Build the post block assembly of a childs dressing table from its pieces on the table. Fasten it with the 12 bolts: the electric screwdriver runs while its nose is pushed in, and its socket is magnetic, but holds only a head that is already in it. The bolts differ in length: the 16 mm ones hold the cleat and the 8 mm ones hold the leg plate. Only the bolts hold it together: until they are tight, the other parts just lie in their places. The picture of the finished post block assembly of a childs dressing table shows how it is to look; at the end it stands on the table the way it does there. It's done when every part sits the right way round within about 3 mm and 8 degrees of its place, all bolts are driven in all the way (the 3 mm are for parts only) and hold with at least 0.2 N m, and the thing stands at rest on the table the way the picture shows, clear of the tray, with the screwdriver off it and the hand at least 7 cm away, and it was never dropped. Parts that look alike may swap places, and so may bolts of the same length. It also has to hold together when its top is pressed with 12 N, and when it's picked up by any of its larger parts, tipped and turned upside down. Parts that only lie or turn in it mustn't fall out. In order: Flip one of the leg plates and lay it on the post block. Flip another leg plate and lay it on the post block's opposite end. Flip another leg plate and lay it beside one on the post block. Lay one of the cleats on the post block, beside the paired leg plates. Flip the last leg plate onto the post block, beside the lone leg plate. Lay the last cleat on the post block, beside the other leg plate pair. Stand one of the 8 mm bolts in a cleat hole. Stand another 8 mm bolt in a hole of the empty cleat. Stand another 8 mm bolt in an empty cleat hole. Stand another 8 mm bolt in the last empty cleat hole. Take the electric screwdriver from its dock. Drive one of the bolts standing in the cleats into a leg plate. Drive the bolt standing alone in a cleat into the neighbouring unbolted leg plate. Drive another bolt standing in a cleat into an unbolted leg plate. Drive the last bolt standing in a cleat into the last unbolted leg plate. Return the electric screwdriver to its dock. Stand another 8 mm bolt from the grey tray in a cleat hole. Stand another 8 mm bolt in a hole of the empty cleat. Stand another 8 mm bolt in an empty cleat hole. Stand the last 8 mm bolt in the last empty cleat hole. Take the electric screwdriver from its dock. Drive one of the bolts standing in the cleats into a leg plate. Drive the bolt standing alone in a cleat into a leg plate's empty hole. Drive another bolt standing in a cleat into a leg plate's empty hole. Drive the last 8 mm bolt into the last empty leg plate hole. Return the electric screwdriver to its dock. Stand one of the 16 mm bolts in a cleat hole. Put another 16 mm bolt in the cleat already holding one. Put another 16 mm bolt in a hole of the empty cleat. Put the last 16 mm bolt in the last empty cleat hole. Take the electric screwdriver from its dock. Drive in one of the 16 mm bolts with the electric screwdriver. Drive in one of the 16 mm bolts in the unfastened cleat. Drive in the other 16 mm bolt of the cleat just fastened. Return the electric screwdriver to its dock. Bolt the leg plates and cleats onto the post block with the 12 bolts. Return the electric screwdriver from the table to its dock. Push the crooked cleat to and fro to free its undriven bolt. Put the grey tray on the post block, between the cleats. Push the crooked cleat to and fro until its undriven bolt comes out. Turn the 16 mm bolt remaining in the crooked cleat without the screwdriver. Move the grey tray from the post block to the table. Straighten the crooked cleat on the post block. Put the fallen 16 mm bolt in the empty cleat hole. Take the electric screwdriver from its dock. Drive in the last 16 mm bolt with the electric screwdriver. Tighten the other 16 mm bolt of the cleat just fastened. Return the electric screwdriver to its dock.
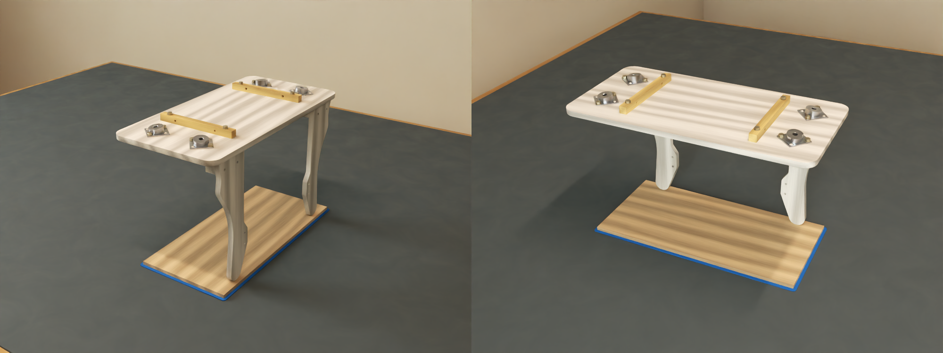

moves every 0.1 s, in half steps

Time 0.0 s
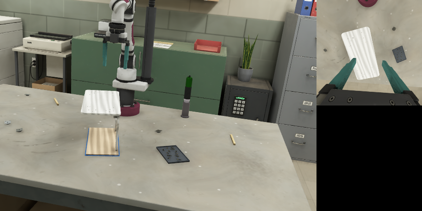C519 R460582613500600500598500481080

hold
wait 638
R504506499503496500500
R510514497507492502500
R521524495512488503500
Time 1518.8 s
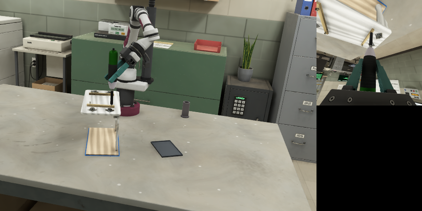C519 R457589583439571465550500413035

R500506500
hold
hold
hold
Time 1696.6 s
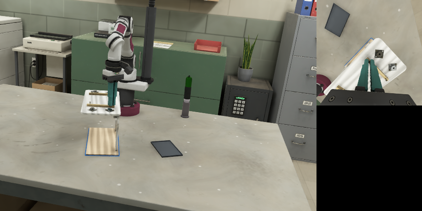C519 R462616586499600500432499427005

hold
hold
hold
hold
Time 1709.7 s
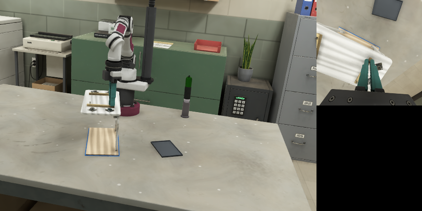C519 R462616586500600500548500412005

hold
hold
hold
hold
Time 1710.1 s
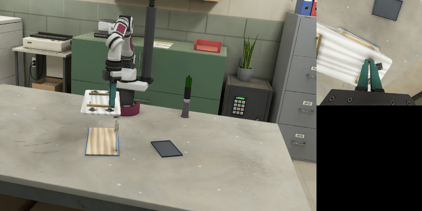C519 R462616586500600500548500412005

hold
hold
hold
hold
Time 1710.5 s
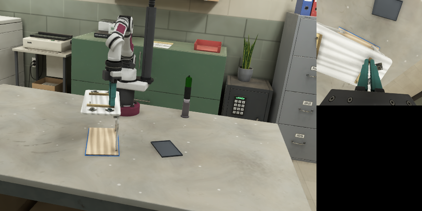C519 R462616586500600500548500412005

hold
hold
hold
hold
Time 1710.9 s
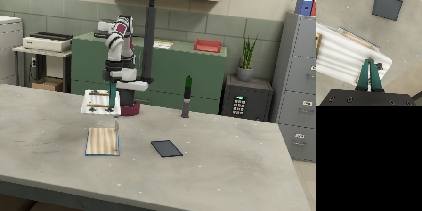C519 R462616586500600500548500412005

hold
hold
hold
hold
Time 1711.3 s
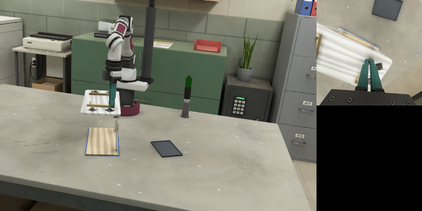C519 R462616586500600500548500412005

hold
hold
hold
hold
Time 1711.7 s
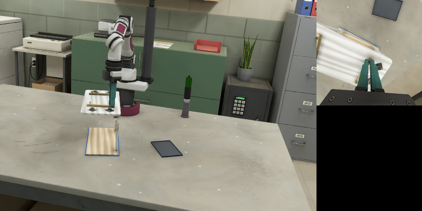C519 R462616586500600500548500412005

hold
hold
hold
hold
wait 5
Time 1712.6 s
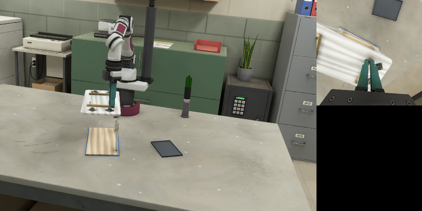C519 R462616586500600500548500412005

hold
hold
hold
hold
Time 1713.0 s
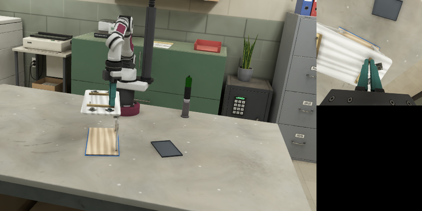C519 R462616586500600500548500412005

hold
hold
hold
hold
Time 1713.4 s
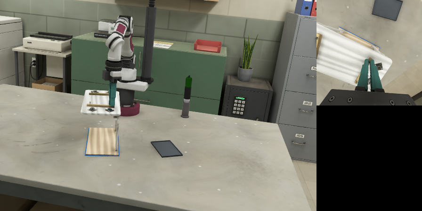C519 R462616586500600500548500412005

hold
hold
hold
hold
